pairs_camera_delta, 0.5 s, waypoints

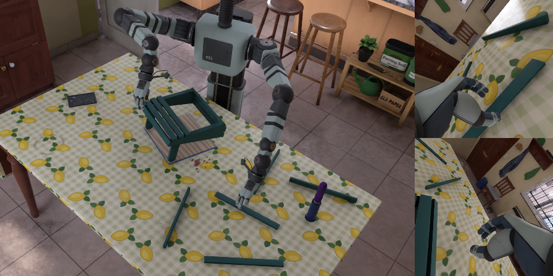R -282 -144 1832, -6 72 69, -36 63 -69, 24, tips 13 21 105, 19 58 105, 5 58 105, -8 33 55. L 152 273 1774, -8 73 68, 54 -55 64, 44, tips 13 -11 105, 20 -68 106, 6 -67 106, -8 -34 56. Base. Camera 1449, 7 -72 -69

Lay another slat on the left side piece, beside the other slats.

R: position x=+0 y=+0 z=+0 rotation rx=+0.0 ry=+0.0 rz=+0.0 thumb thumb_x=-1 thumb_y=+0 thumb_z=+0 index index_x=+0 index_y=+0 index_z=+0 middle middle_x=+0 middle_y=+1 middle_z=+0 ring ring_x=+0 ring_y=+0 ring_z=+0 | L: position x=+3 y=+22 z=+14 grip=-1 thumb thumb_x=+0 thumb_y=-1 thumb_z=+0 index index_x=+0 index_y=+0 index_z=+0 middle middle_x=+0 middle_y=+0 middle_z=+0 ring ring_x=+0 ring_y=+0 ring_z=+0 | base forward=+0 left=+0 turn_left=+0.0
